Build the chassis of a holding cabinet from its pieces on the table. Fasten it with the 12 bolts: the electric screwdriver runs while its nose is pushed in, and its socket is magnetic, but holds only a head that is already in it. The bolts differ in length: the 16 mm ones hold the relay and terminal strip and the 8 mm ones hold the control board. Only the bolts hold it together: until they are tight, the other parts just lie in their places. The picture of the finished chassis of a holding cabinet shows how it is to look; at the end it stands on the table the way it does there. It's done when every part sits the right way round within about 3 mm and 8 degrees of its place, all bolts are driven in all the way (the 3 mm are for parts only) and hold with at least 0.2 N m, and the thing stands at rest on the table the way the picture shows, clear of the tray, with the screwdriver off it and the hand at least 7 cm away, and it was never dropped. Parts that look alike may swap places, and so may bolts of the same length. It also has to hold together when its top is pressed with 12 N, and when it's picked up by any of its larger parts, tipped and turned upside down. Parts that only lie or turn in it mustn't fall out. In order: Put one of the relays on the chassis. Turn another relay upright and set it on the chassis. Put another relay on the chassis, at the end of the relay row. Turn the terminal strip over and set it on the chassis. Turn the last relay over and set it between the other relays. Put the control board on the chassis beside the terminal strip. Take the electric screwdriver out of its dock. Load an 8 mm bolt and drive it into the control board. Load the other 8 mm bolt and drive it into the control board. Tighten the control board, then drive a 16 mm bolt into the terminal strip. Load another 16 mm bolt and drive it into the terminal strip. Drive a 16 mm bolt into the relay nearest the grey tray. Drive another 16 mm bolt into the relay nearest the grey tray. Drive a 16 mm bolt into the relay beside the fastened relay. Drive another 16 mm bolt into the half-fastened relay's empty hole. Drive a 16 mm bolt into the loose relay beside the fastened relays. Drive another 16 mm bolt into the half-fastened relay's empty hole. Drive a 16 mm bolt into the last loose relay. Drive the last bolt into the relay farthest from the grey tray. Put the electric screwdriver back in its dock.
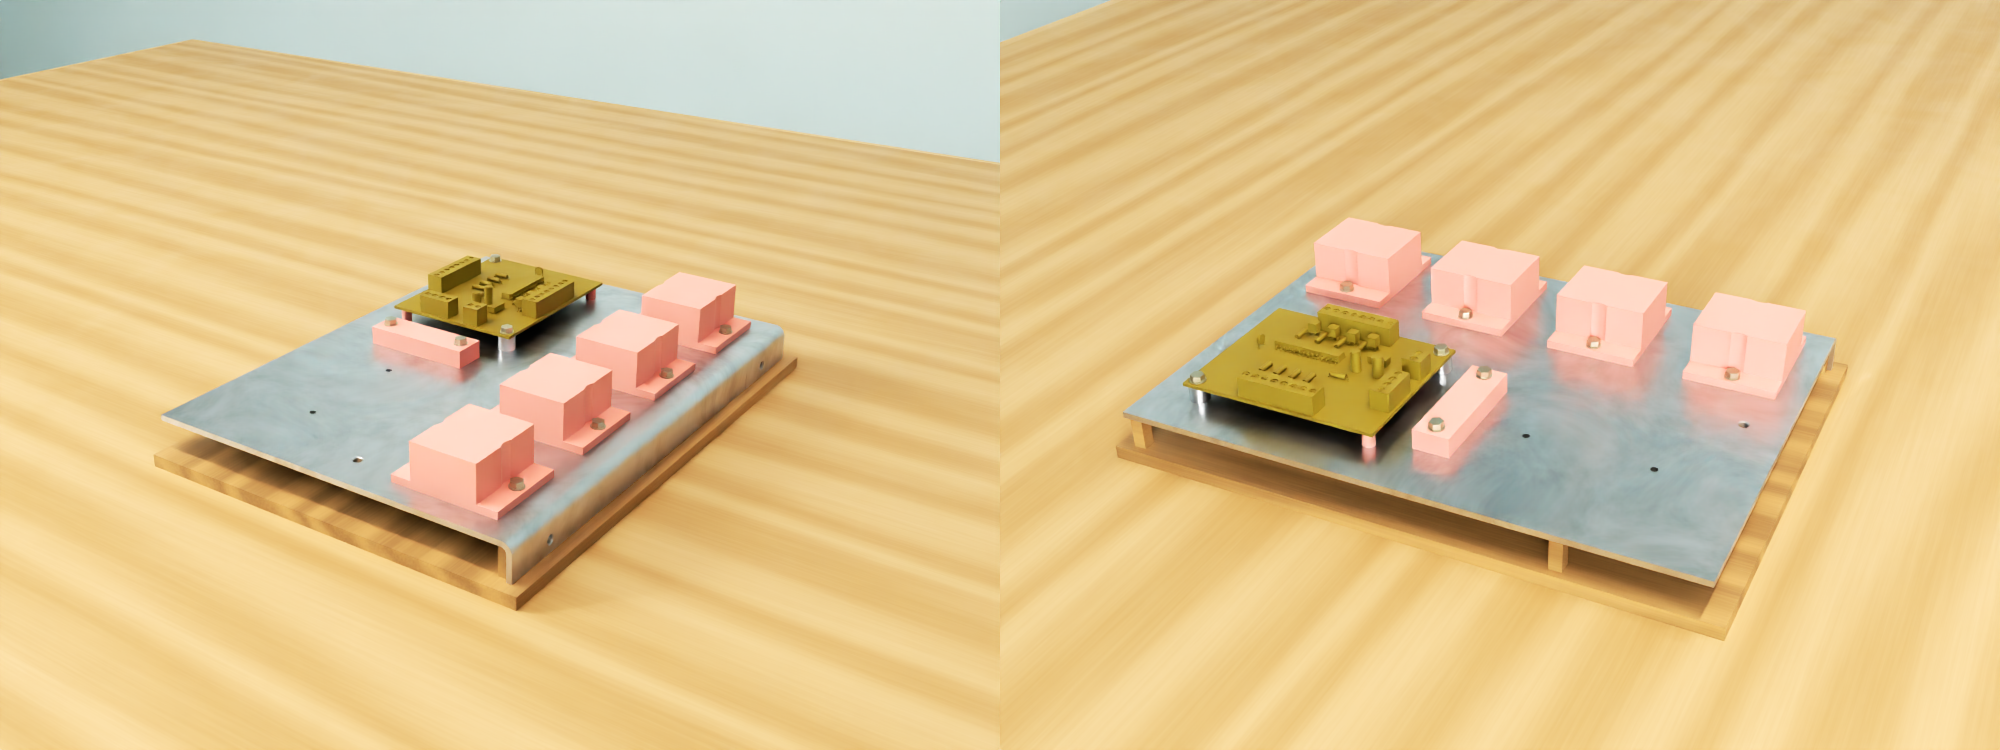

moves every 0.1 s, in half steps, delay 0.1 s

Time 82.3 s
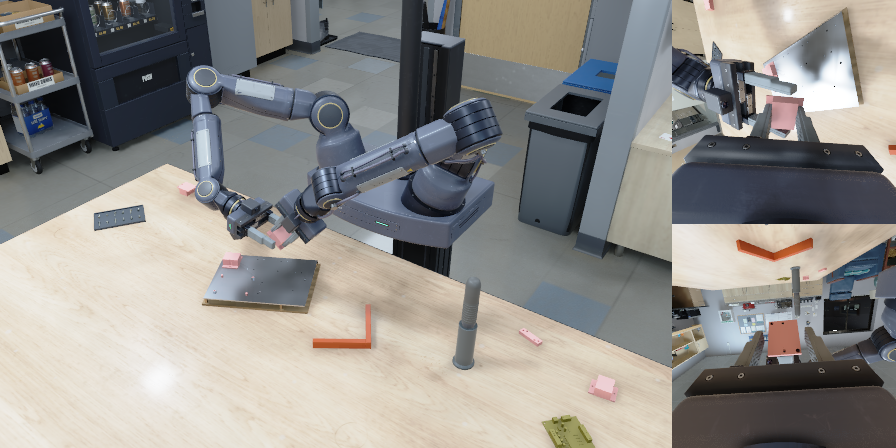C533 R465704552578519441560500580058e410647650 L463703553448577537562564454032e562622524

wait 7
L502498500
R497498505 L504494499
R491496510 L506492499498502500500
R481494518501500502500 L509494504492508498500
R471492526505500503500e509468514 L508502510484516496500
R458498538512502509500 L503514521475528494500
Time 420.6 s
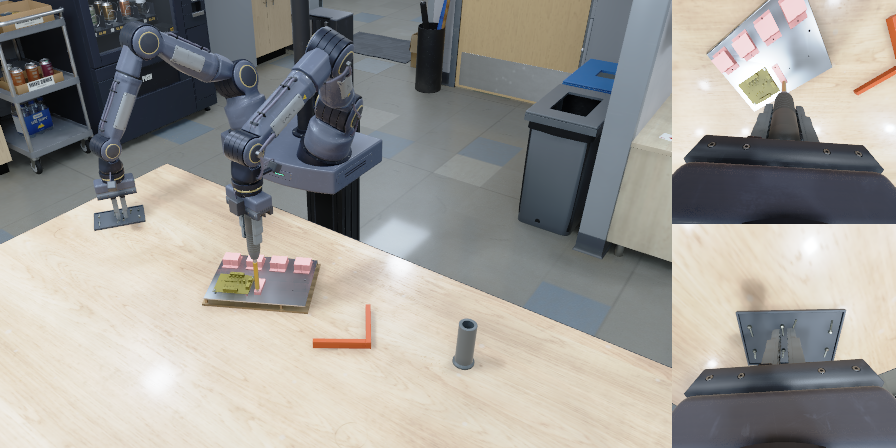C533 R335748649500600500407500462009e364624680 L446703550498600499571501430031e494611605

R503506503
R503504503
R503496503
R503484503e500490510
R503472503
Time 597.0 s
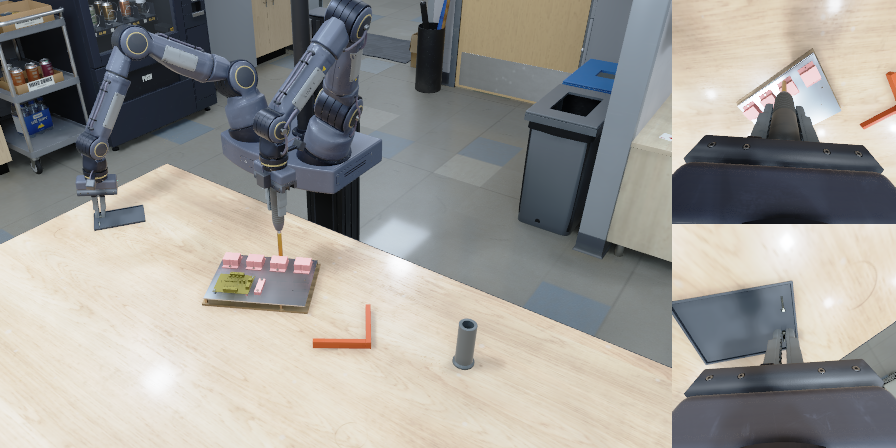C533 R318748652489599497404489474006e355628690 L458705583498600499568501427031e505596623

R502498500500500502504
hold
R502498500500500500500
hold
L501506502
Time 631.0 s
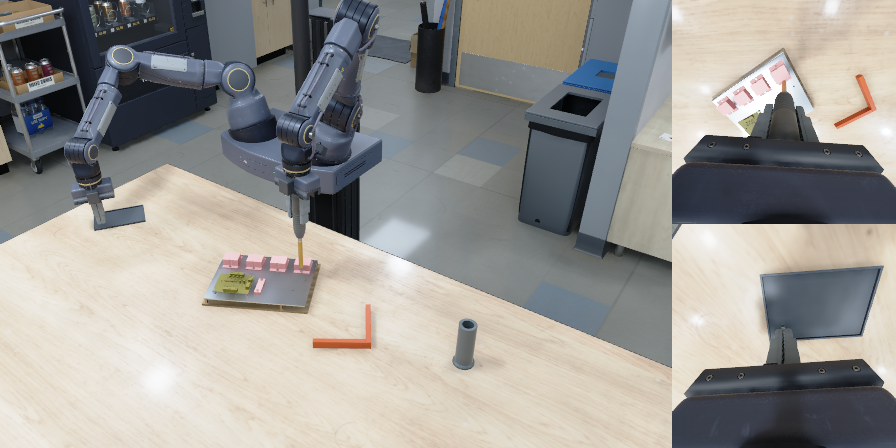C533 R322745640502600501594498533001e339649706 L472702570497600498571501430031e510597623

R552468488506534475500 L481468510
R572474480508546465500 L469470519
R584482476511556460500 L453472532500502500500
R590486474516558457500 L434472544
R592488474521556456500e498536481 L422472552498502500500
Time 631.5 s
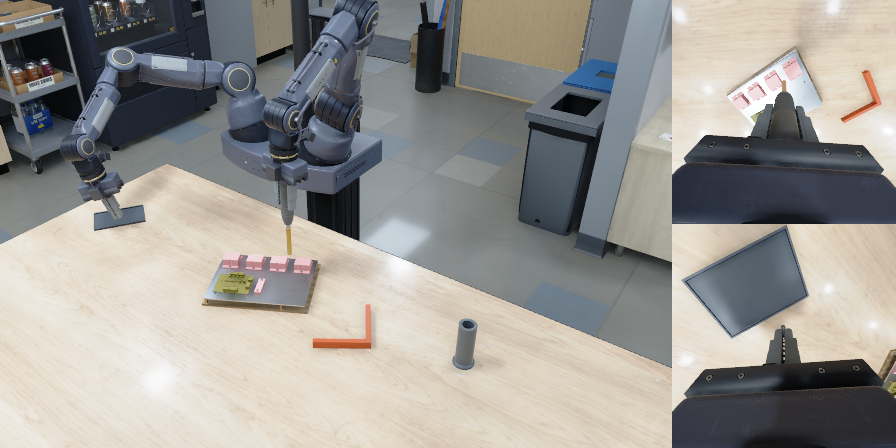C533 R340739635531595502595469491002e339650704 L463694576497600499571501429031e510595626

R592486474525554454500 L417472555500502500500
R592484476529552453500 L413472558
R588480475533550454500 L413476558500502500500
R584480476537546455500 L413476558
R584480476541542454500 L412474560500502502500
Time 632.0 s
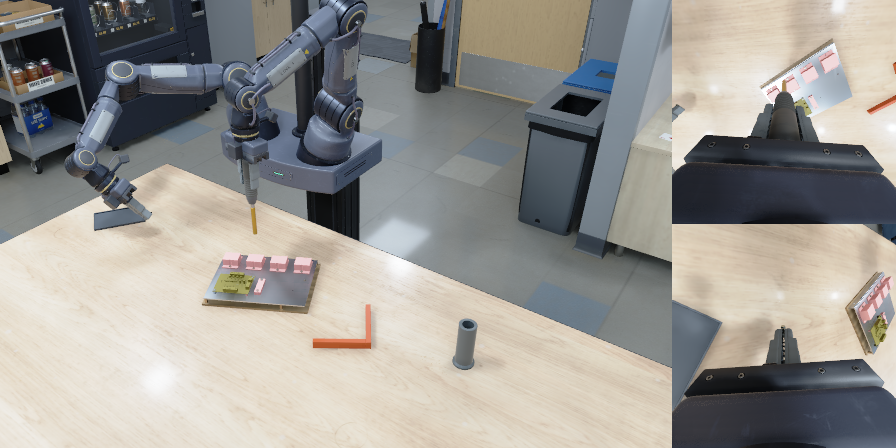C533 R364735628568573500558446439002e340658699 L440688591498600498570500428031e503594627

R584478474545538455500e506544475 L415472558
R591476472550536452500 L412474560500502500500e448508492
R589478471554532453500 L410476559
R586482473554526453500 L415478556502502500500
R578478473549520458500 L423470550
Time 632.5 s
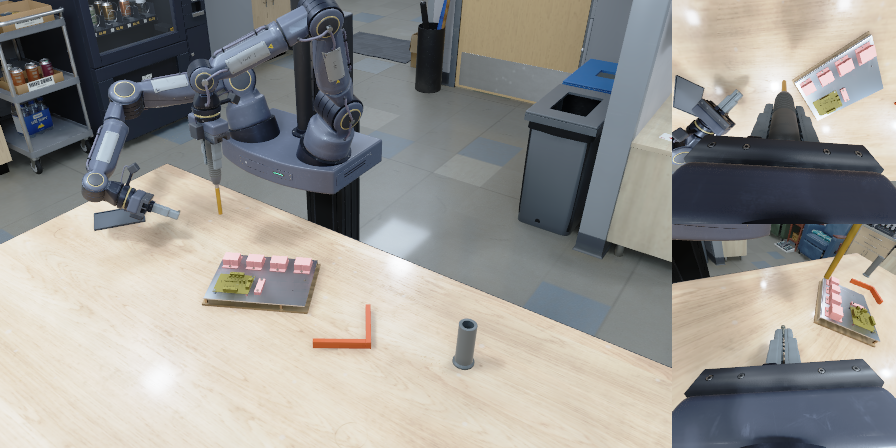C533 R388729620593537499511470405002e342671692 L415681606498600498569500427031e489595626

R562484480541516466500 L437478541500502502500
R546486486531510474500 L452480530
R530490493520506484500 L470486522
R517494496510504492500 L487492513
L497494505
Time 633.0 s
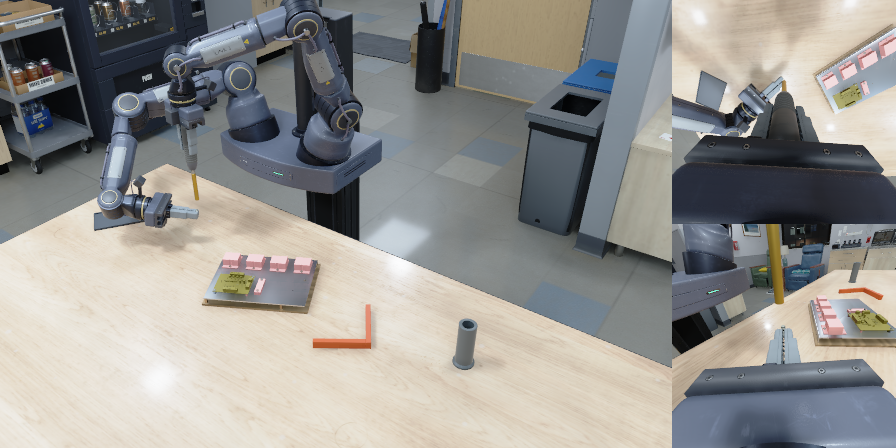C533 R401725616599514496496499400002e345678686 L401677615497600498568501427031e478597627

R502498500500500498500
hold
L502498500
hold
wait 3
L502502500
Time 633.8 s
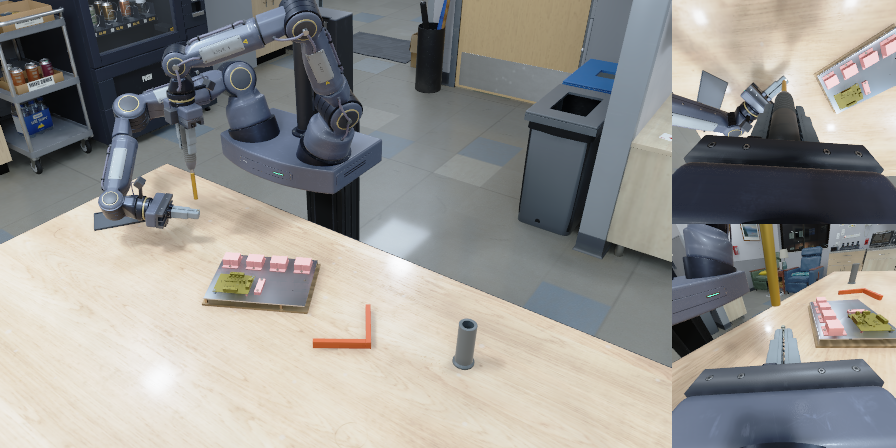C533 R401725616599512496496500400002e345679686 L400676615497600498568501427031e477597627

L505512497
L505520495
L503524495
L502522499
L502516500
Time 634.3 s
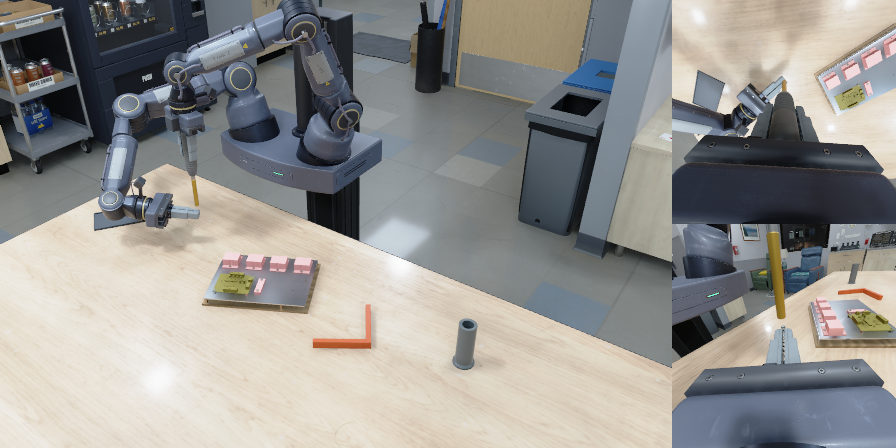C533 R401725616599512496496500400002e345679686 L401682614497600498568501427031e477597626

L502510500
L502508500
L502506500
L502508500
R504496501500500500500 L502510500
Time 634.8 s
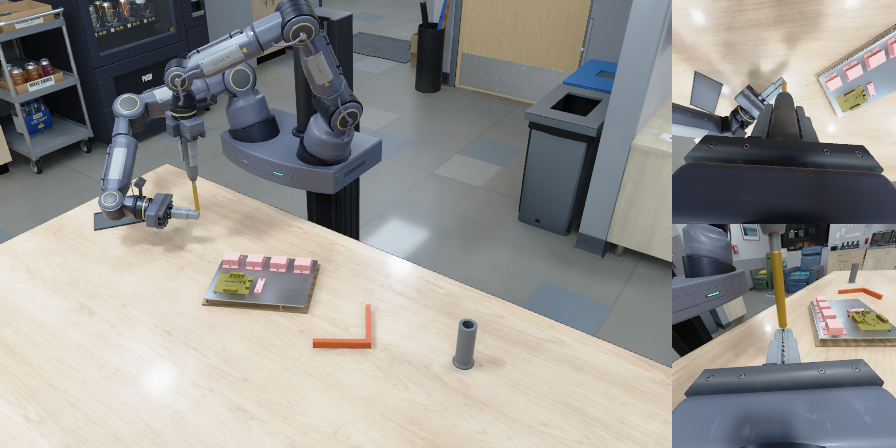C533 R401726616599513496496500400002e345679686 L401685614497600498568501427031e476598626

L502512500
L502510500
L502510500
R502492500499500496500
R503494503500500492500
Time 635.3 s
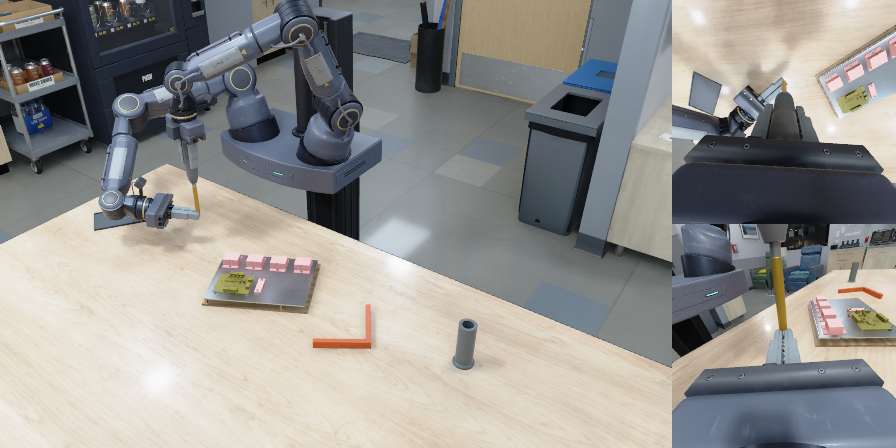C533 R401726616599513496496500400001e345679686 L401686613497600499568501427031e475599625

R503494503499500487500
R503496503499500485500
R503496503499500487500
R503496503498500489500
R503496503498498489500
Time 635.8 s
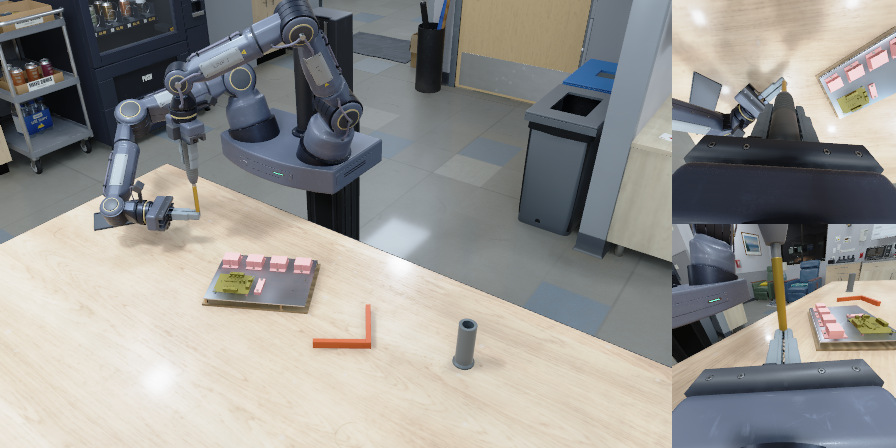C533 R402726616600503495495500400002e346684686 L401686614497600499568501427031e475599625

hold
L502500499
R501496502500500500500 L504496499
L504494499
hold
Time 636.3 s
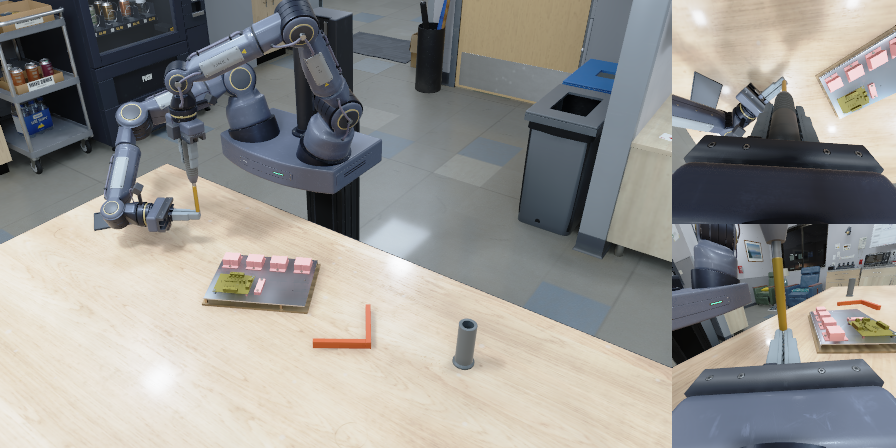C533 R402726616600500496496500400001e347686686 L401686614496600499568502427031e475599625

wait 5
L502498500
R501498502500500500516
hold
hold
hold
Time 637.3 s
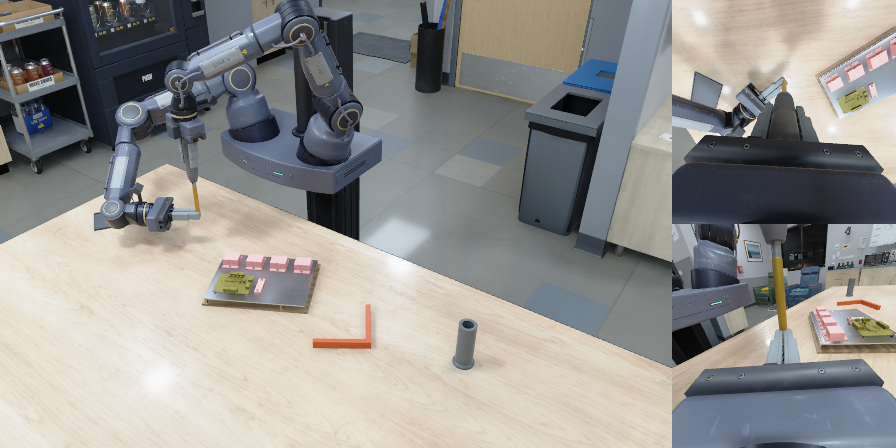C533 R402726616600500496496500400001e346686686 L401686614496600499568502427031e475599625

hold
R502500500
hold
hold
hold
hold
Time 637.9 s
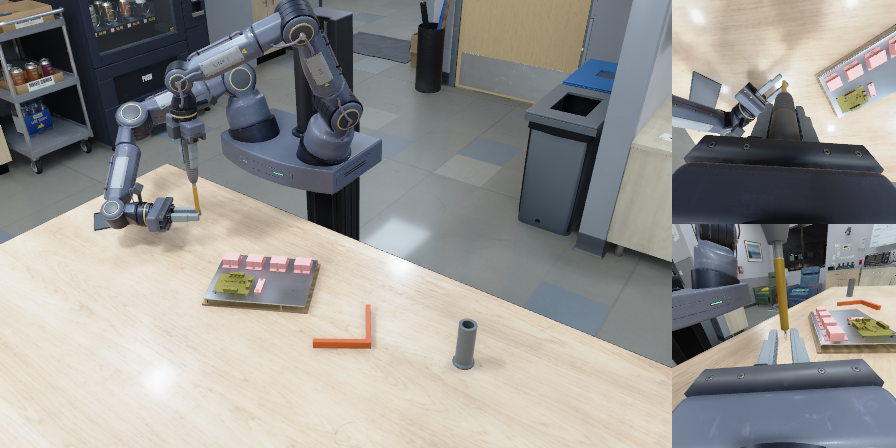C533 R402726616600500496496500400017e347686686 L401686613497600498568501427031e475598626

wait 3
R498498501 L502494500
R491498504500500502505 L502492500
R481498512500500508500 L502486500
R470496522502500519514 L501480502
R459490536502500535500 L506478501
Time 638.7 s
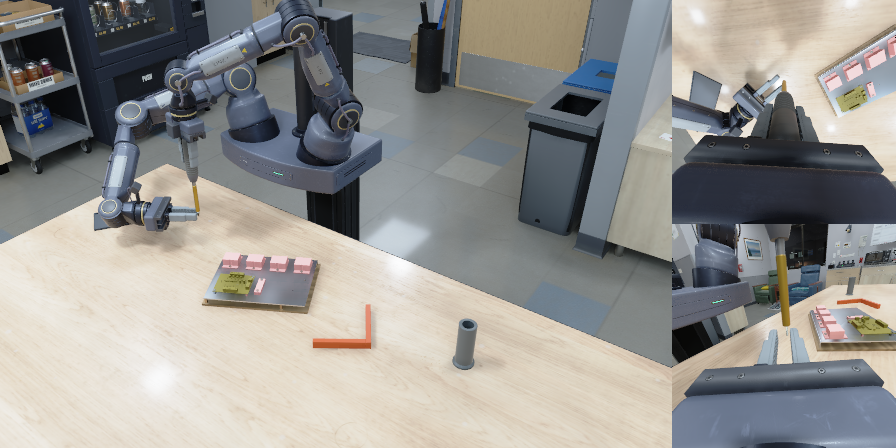C533 R399726617600502496496500400018e346684687 L401685613497600498568501427031e476598626

R447486549502500552513 L515480497
R436484565503500566500 L531484489
R431488576505498577510e495342565 L546492480
R431488583503498583500 L564500472
R427482586504500587505 L582508464
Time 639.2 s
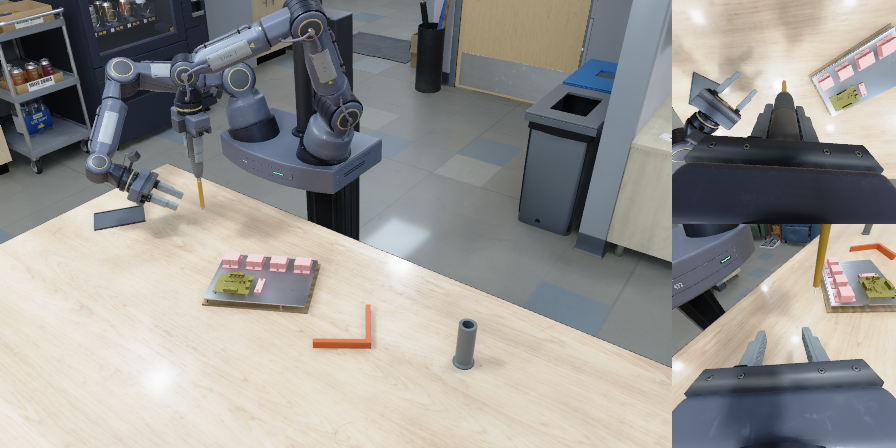C533 R384723632585552496496500400054e340652700 L406681611496600498568501426031e481596626

R425480585505500585500 L593512462
R428478578504498581500e574372542 L595512465
R435478569504498573500 L595514463
R448476558504500561500 L592514460
R461480542504500544500 L590516457
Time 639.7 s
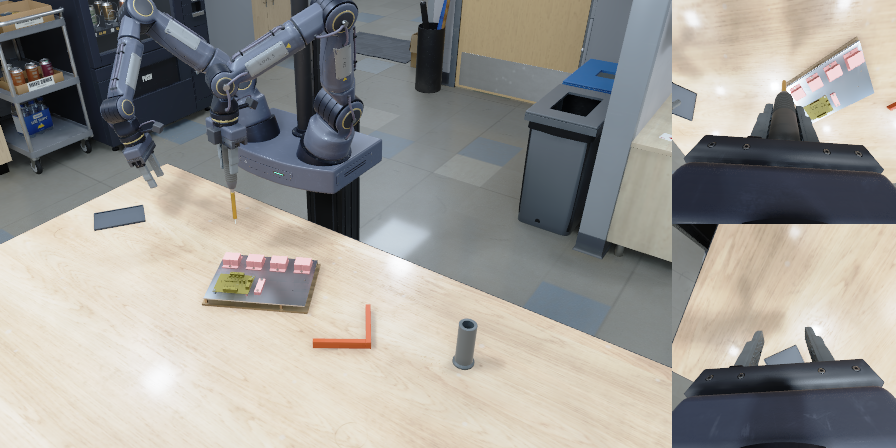C533 R364718654525597499496500400059e357612715 L431685601496600498568501427031e499593628

R475486527501500529504 L590518459
R487494513500500516500 L589516461
L591512462
L589512461
R501498502502500500497 L582516464
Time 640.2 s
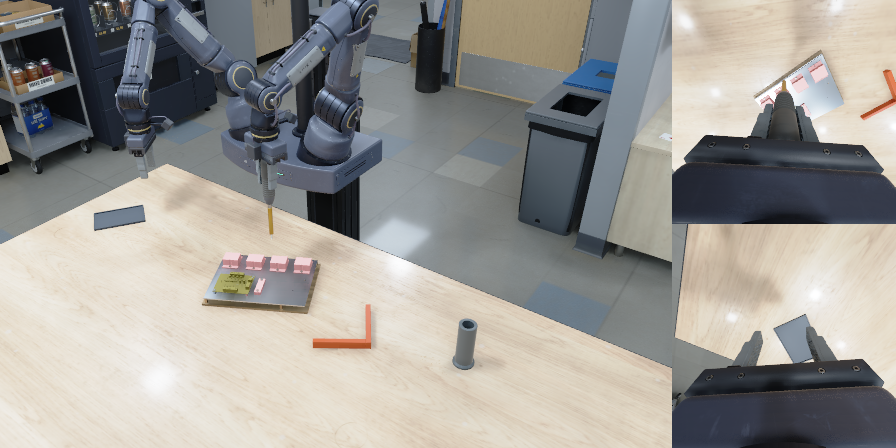C533 R358715660500600500496500400063e366604717 L456690589496600498568501427031e511592633

L571518469
L556516478
R502500500500500500507 L538512486
L520508494
L508504500
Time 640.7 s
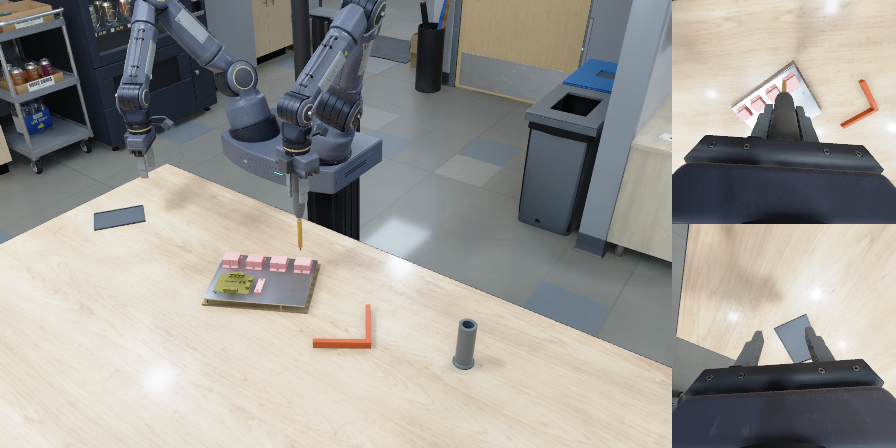C533 R358715660500600501496501400060e366604717 L473695581496600498568501427031e515592634

hold
hold
hold
hold
hold
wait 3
